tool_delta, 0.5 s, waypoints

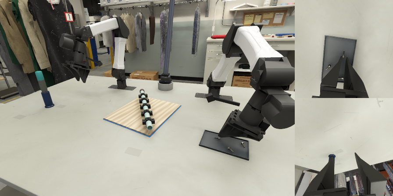R -383 254 859, -26 91 -32, 77 0 -63, 61. L 244 349 456, -23 96 15, 55 0 83, 13. Camera 381, -2 41 91, 100 4 0

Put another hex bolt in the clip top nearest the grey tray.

R500500500500500500500 L496500514501500498500
